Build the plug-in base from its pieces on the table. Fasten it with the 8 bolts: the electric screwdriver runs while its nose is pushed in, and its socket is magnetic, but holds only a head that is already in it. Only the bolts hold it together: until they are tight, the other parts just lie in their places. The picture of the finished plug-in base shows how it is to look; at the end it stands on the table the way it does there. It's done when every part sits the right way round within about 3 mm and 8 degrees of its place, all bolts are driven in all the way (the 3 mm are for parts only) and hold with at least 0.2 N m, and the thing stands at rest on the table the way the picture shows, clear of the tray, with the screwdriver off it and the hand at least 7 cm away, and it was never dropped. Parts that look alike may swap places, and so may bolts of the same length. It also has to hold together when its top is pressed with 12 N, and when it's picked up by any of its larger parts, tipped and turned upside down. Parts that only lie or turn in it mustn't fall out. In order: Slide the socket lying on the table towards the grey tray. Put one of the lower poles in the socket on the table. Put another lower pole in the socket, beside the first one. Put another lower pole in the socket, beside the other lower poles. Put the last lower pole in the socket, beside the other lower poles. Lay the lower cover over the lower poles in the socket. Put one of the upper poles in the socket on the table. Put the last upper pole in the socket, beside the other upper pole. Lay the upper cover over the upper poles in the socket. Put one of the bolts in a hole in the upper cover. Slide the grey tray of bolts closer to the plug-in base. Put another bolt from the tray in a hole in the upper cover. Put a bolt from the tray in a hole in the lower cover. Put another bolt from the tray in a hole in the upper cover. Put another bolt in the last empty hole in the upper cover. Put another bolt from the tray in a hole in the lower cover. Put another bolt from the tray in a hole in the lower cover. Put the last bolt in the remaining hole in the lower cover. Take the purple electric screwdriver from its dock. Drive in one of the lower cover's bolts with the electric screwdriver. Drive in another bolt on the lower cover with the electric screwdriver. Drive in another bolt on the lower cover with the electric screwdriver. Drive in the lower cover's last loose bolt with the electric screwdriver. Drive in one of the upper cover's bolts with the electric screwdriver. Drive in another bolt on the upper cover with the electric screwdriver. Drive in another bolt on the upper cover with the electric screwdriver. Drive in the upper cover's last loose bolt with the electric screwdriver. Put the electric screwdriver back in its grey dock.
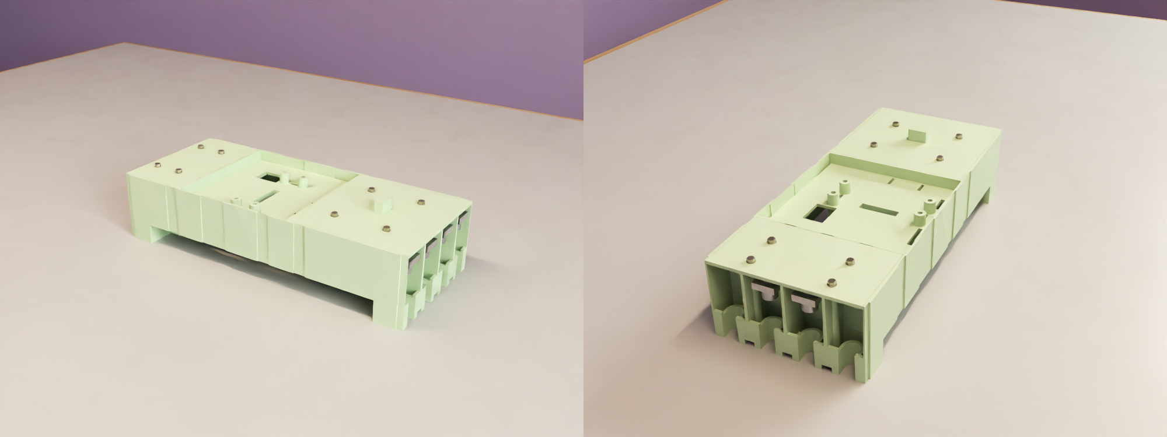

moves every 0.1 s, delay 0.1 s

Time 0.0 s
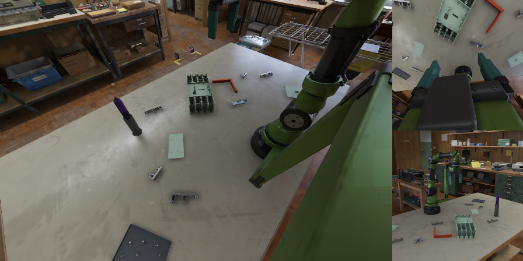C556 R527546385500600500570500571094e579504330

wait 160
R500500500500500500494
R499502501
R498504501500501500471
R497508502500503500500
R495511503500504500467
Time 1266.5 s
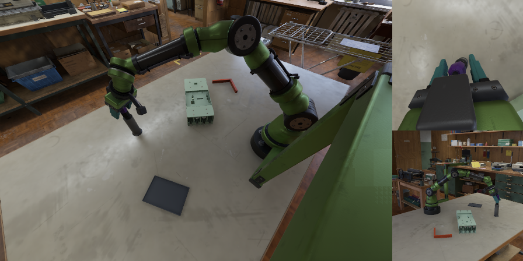C556 R428598339452586518541504591054e531532336

R504492499
R507487497
R510480497
R512472497
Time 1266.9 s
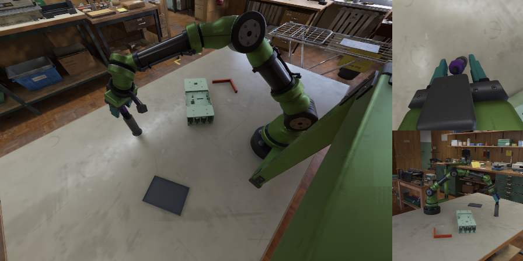C556 R430595338452586518541504591054e533529336

R512467496
R512466495
R510472496
R507481497
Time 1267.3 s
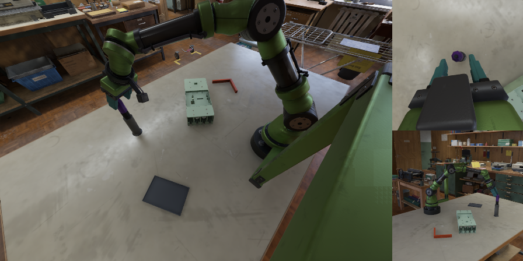C556 R435581337452586518541504591054e539522335

R504490498
hold
hold
hold
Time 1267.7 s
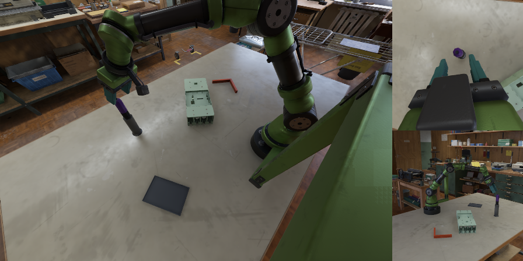C556 R437576336452586518541504591054e542520334

hold
hold
hold
hold
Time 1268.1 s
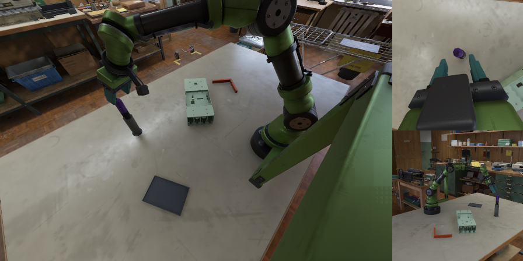C556 R437576336452586518541504591054e542520334

hold
hold
hold
hold
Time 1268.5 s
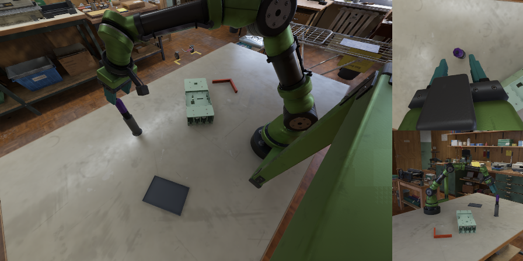C556 R437576336452586518541504591054e542520334

done
